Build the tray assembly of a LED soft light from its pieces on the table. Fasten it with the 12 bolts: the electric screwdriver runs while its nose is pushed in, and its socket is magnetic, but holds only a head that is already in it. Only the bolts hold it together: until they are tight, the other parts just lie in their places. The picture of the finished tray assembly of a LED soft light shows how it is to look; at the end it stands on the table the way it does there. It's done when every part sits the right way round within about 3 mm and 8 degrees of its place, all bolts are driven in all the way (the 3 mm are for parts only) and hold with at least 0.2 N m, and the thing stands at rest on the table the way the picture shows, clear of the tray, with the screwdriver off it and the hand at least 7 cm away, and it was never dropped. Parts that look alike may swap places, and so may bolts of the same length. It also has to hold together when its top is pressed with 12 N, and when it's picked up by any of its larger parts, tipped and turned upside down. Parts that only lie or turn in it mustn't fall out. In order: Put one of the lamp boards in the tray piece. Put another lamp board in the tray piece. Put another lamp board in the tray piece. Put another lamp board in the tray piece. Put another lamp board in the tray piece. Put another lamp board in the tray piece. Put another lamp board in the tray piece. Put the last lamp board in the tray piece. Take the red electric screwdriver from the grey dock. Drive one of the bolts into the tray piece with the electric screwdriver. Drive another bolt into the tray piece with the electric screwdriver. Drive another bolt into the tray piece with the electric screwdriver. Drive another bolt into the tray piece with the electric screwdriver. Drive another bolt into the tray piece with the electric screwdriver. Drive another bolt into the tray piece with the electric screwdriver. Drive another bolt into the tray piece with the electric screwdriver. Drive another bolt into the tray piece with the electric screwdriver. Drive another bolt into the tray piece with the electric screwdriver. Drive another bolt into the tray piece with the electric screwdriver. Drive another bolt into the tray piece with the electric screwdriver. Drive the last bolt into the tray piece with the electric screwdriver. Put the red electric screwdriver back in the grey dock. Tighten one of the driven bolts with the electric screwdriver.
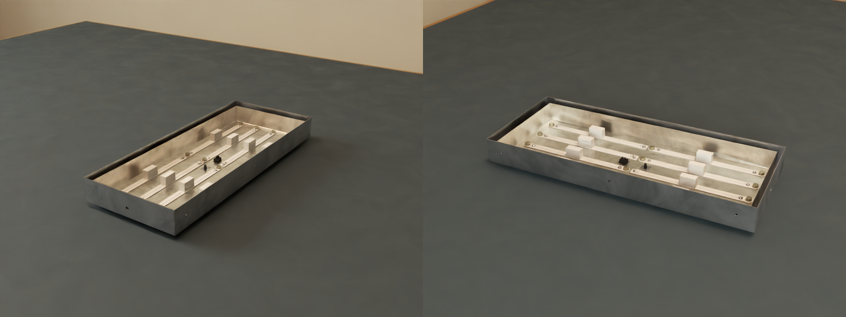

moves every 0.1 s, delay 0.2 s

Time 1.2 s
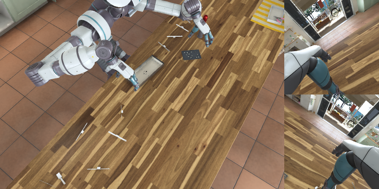C559 R476784447500600500582500443119t521487652i530630654m506630655e349773452 L596794540500600500418500557119t521514652i530370654m506370654e587818639

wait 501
R500499500 L500498500
R500495500 L500494500
R499489500e498486502 L500489500e498490500
R499484501 L499484501e497485501
R499479501e496473504 L499479501e496480501
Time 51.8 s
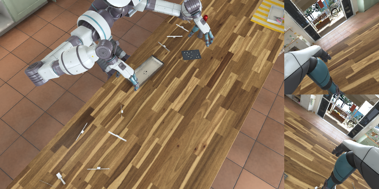C559 R476783447500600500582500443119t521487652i530630654m506630655e349773452 L597793540500600500418500557119t521514652i530370654m506370654e587817638

R500477501e496470504 L499477500e496479500
R500472499e495464505 L500473499e496474500
R500470499e494460506 L500470500e495472500
R500466500499500499500e494456506 L500466500500500499500e494469500
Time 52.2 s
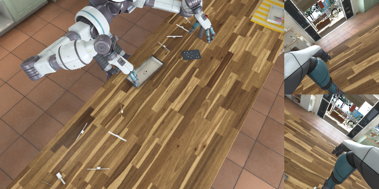C559 R476773447500600500582500443119t521487652i530630654m506630655e347762453 L596783541500600500418500557119t521514652i530370654m506370654e586809638

R500464501e494453506 L500463500e493466500
R500461501e494450505 L500461500e491463500
R500460500e494447504 L499460500e489462500
R500460500e493445504 L500459500e486461501
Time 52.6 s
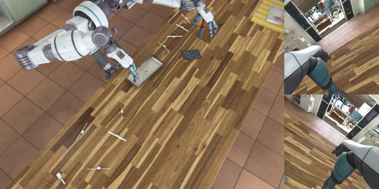C559 R476759447501600499582499443119t521487652i530630654m506630655e345743457 L596769541501600500418501557119t521514652i530370654m506370654e586796637

R499460500500500499500e492443503 L500459501499500500500e483461502
R499460500e491441501 L500460501e480461503
R499462501e490440499 L499462501e477461504
R499465501e490440497 L499464500e473462505
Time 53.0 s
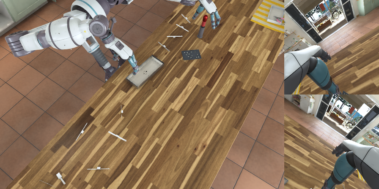C559 R476742447501600499582499443119t521487652i530630654m506630655e344721462 L596752541501600499418501558119t521514652i530370654m506370654e586780637

R499469500e489440495 L500468500e469465506
R499473499e489442493 L501473500e466470506
R500479499e490446490 L501479500e463475506
R500484500e491452487 L500485499e461480505
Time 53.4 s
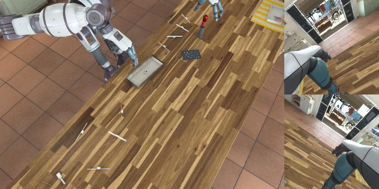C559 R476727447500600499582499443119t521487652i530630654m506630655e342700469 L596737541501600499418501558119t521514652i530370654m506370654e585765637

R500490500e492458485 L501490499e461486504
R500495499500500499500e493467483 L501497499501500500500e461492503
R501501498501500500500e496477482 L501503499501500501500e464498502
Re497486483 L501504498e469499501
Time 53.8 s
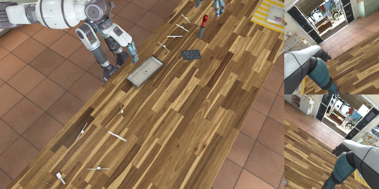C559 R476721447500600499582499443119t521487652i530630654m506630655e341685472 L596731541501600499418501558119t521514652i530370654m506370654e582757638

R500503499e497492486 Le475498502
Re497496490 L500501499e481497502
hold
hold
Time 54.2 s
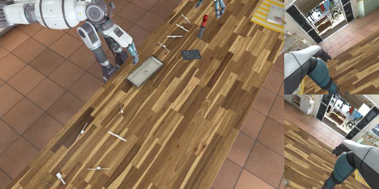C559 R477722446500600501582500443119t521487652i530630654m506630655e340679469 L597732540499600500418500558119t521514652i530370654m506370654e576757638

L500503501
hold
hold
hold
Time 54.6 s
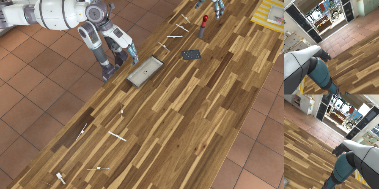C559 R477723447500600501582500443119t521487652i530630654m506630655e340679467 L597733540500600500418500558119t521514652i530370654m506370654e573758638

hold
hold
hold
hold
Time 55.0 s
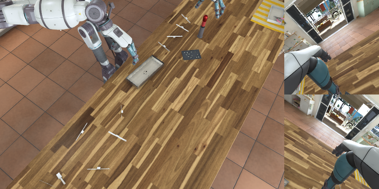C559 R476722447500600500582500443119t521487652i530630654m506630655e340679467 L596733540500600500418500558119t521514652i530370654m506370654e573757638

hold
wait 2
R500499500
hold
hold
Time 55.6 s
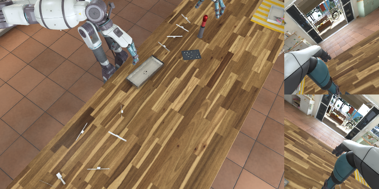C559 R476722447500600500582500443119t521487652i530630654m506630655e340679467 L596733540500600500418500558119t521514652i530370654m506370654e573757638

hold
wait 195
B500498500
B499495500
B499491500
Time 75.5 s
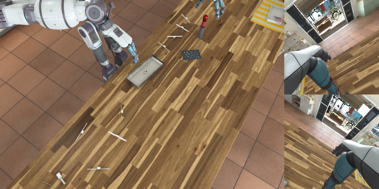C559 R476722447500600500582500443119t521487652i530630654m506630655e340679467 L596732540500600500418500558119t521514652i530370654m506370654e573757638

B499487500
B498484500
B498481500
B498478500
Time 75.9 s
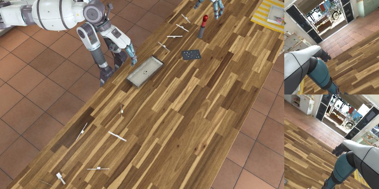C559 R474722444500600500582500443119t521487652i530630654m506630655e338679465 L594732538500600499418500558119t521514652i530370654m506370654e571757636

B497476500
B497473500
B497470500
B497468500
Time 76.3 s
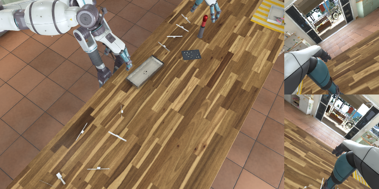C559 R468722436500600500582500443119t521487652i530630654m506630655e332679458 L588732530500600500418500558119t521514652i530370654m506370654e565757629

B496466500
B496464499
B496463499
B496462500
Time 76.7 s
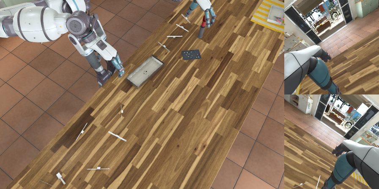C559 R459722426500600500582500443119t521487652i530630654m506630655e323679448 L579732520500600500418500558119t521514652i530370654m506370654e557757619

B495460500
B495459500
B496459500
B496459500
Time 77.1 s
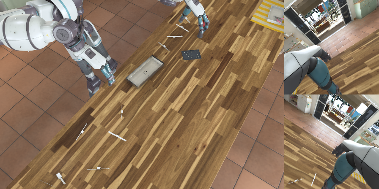C559 R448722414500600500582500443119t521487652i530630654m506630655e312679436 L568732507500600500418500558119t521514652i530370654m506370654e546757607

B496459500
B495460500
B495461500
B496462500
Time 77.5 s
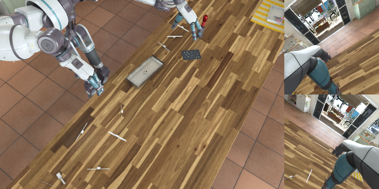C559 R436722400500600500582500443119t521487652i530630654m506630655e301679423 L556732494500600500418500558119t521514652i530370654m506370654e535757593

B496463500
B496465500
B496467499
B497469499
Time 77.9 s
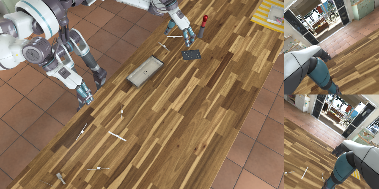C559 R426722388500600500582500443119t521487652i530630654m506630655e290679411 L546732482500600500418500558119t521514652i530370654m506370654e524757581

B497471500
B497473500
B497476500
B498479500
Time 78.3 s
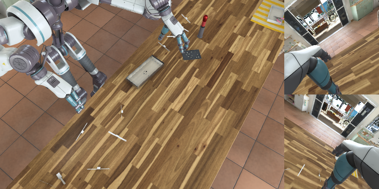C559 R417722379500600500582500443119t521487652i530630654m506630655e281679401 L537732472500600500418500558119t521514652i530370654m506370654e515757571

B498482500
B499485500
B499489500
B499493500
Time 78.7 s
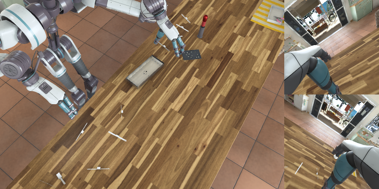C559 R411722372500600500582500443119t521487652i530630654m506630655e275679394 L531732466500600500418500558119t521514652i530370654m506370654e509757564

B499496500
hold
hold
hold
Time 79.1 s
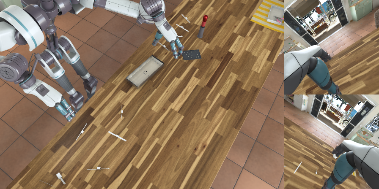C559 R409722370500600500582500443119t521487652i530630654m506630655e273679392 L530732464500600500418500558119t521514652i530370654m506370654e507757561

hold
hold
hold
hold
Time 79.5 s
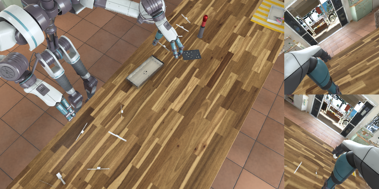C559 R410722370500600500582500443119t521487652i530630654m506630655e273679392 L530732464500600500418500558119t521514652i530370654m506370654e507757562

hold
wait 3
Lm500501500
Li497500500m500518500
Li494500500m501556481
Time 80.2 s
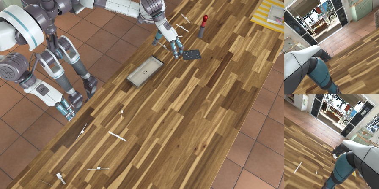C559 R410722370500600500582500443119t521487652i530630654m506630655e273679392 L530732464500600500418500558119t521514652i530370654m506370654e507757561

Li493500499m502567457
Li495500499m502552443
Lm502522458
hold
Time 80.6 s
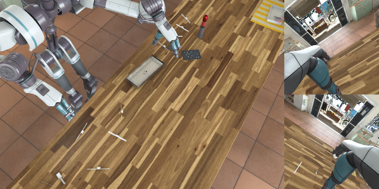C559 R410722370500600500582500443119t521487652i530630654m506630655e273679392 L530732464500600500418500558091t521514652i524371653m507434625e507757561

Lm500501494
Lm500500498
hold
Ri498500500m500488500
Ri495500500m500458491
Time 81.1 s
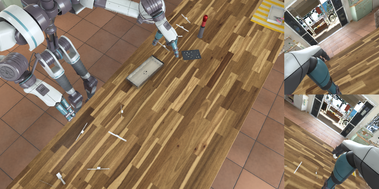C559 R410722370500600500582500443119t521487652i530630654m506630655e273679392 L530732464500600500418500558086t521514652i522371653m508445593e507757561

Ri493500499m501433464
Ri494500499m503441445
Rm501468454
Rm500491478
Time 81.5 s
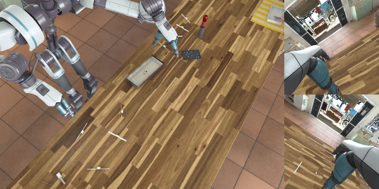C559 R410722370500600500582500443094t521486652i524629653m508573633e273679392 L530732464500600500418500558086t521514652i522371653m508445593e507757561

Rm501497491
Rm501499494
Rm501500495
hold
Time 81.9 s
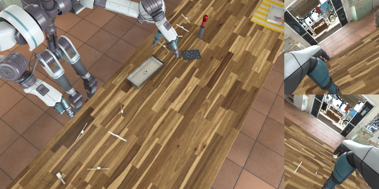C559 R410722370500600500582500443085t521486652i522629653m508554597e273679392 L530732464500600500418500558086t521514652i522371653m508445593e507757561

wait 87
L500500502t500497501i499510502
L502500508t500494501i499514502e502496511
L504499517t500491501i500515501e505490527
L508499531500501500500t500490500i500512500e507481549
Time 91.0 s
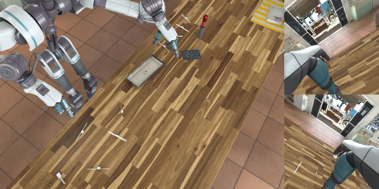C559 R410722370500600500582500443085t521486652i522629653m509554593e273679392 L530732464500600500418500558084t521513652i522373653m508445593e507757562

L511499542500502500500t500490500i500510500e506473567
L513499549499503500500t500490500i500510496e501469576
L513499551499504501500t500489500i501511490e495478570
L513499552499505501500t500490500i502510486
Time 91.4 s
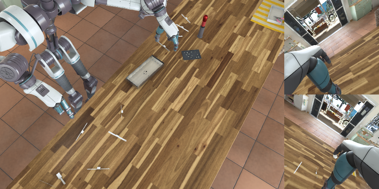C559 R410722370501600501582500443085t521486652i522629653m509554593e273679391 L533732475501600501419500559063t522501653i521391654m508445593e509750580

L512501551500506501500t500490495i503509485
L513500550500507501500t501489487i502509490
L513500550500508501500t502489484i502509496
L513502551500508501500t501491485i500503499
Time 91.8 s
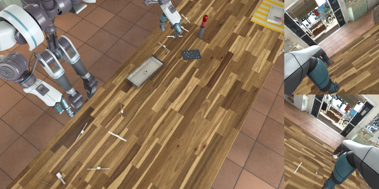C559 R409722370501600501582500443085t521486652i522629653m509554593e273679391 L538732496500600500423500564043t522488652i524406640m508445593e506745606

L513505552500507500500t501491491i501504500
L513510551500507500500t500491496i500502500e476500547
L512516548500507500500t500499503i501505499m500500499
L511523544500508501500t501493500i502512496m500501496
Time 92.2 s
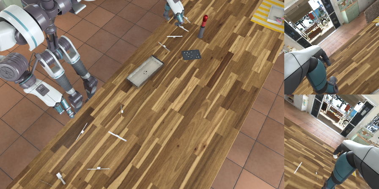C559 R410722370501600501582500443085t521486652i522629653m509554593e273679391 L543733518500600500431500573026t524475634i525413635m508445593e498744626

L511528541500508501500t502484493i503518492
L510533537500507500500t500499497i499496501m500500501
L508536532500507500500t499503500
L506540528500508500500t499507503
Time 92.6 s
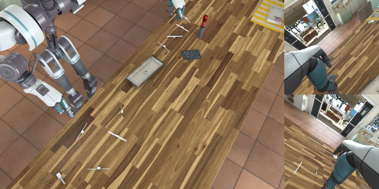C559 R410722370501600501582500443085t521486652i522629653m509554593e273679391 L548742537500600500440500580010t525466633i527426631m508446590e486742646

L505545523500508500500
L504548519500507500500
L503550516500506501500
L503551513500505500500
